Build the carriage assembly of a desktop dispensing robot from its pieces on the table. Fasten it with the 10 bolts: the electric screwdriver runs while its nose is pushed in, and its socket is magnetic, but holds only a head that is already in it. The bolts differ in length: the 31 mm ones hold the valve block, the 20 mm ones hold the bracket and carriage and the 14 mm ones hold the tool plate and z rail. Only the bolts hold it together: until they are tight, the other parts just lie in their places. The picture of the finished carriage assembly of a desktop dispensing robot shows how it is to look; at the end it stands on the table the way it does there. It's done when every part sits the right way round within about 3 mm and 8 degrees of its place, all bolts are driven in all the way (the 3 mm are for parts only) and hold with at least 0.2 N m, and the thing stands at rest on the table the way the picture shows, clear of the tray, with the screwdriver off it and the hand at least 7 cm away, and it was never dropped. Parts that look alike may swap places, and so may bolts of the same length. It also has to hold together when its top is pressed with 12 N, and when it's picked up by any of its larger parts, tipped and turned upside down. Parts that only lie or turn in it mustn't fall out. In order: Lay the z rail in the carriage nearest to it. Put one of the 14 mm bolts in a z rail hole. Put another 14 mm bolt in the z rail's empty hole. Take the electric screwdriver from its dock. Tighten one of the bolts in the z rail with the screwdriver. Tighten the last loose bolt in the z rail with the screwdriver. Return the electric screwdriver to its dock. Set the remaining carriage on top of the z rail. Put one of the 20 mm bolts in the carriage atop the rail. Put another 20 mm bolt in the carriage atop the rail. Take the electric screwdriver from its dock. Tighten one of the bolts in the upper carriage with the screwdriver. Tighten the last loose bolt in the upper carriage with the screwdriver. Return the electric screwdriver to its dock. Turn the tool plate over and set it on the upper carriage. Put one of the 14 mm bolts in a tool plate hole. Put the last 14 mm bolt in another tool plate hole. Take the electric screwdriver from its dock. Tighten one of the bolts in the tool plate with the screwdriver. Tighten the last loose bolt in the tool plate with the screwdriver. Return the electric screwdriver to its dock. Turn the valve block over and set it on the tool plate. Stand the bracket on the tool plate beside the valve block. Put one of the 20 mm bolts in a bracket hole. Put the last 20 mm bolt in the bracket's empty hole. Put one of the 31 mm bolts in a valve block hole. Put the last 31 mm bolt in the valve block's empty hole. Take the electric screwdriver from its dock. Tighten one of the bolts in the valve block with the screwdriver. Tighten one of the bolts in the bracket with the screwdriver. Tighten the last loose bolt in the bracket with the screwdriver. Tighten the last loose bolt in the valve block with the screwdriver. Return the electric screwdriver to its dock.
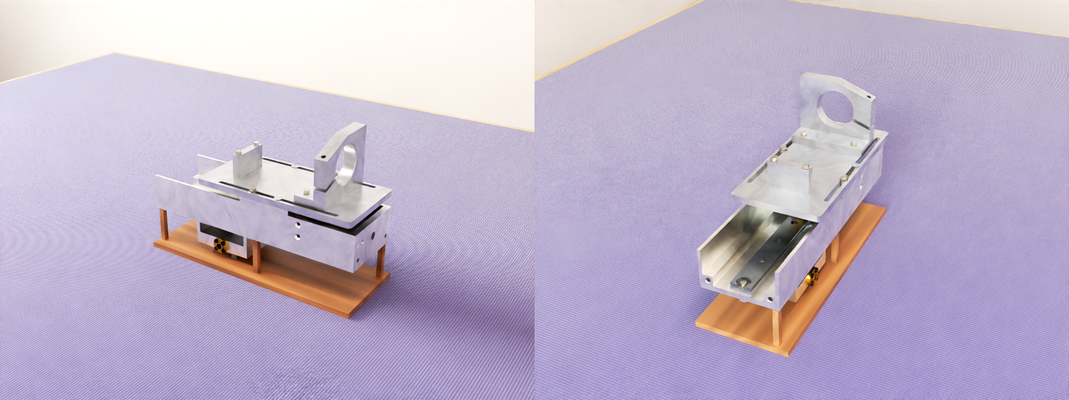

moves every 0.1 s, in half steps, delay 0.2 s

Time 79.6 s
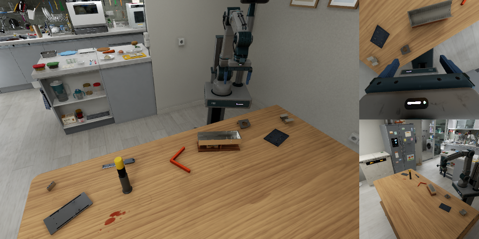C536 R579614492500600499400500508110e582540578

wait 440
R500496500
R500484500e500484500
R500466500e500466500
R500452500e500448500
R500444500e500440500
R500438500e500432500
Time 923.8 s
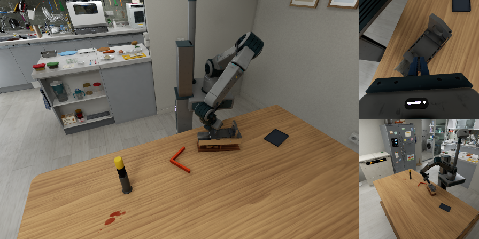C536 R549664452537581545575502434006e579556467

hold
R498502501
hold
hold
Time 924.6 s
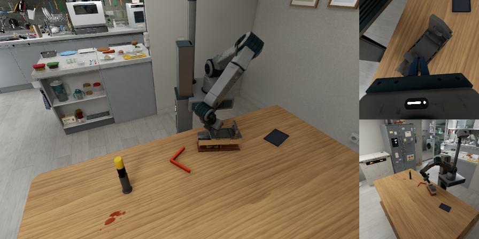C536 R549664453538581545575502434006e579556467

hold
hold
hold
hold
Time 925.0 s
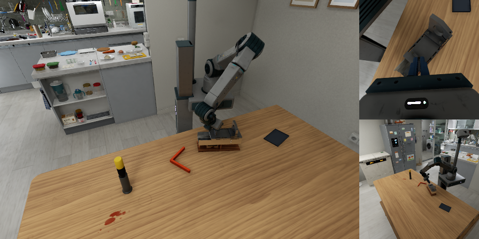C536 R549664453538581545575502434006e579557467

R502502499
hold
R500502500
hold
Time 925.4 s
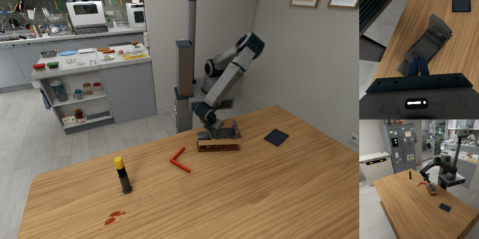C536 R549664453538581545575502434006e580557467

hold
R499502498
hold
hold
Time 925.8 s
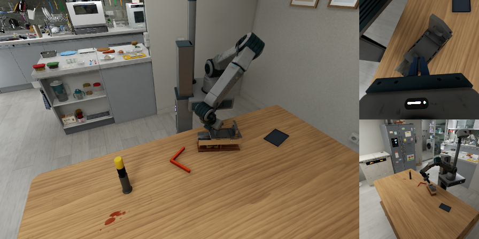C536 R549664453538581545575502434006e580557467

R500502500
hold
hold
hold
hold
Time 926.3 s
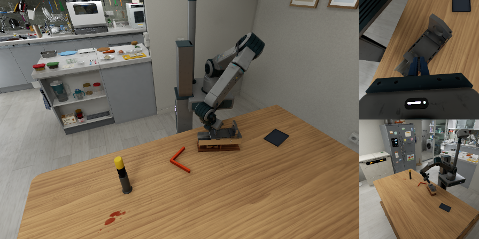C536 R549664453538581545575502434006e580557467

hold
hold
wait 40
R502504501
R502504499
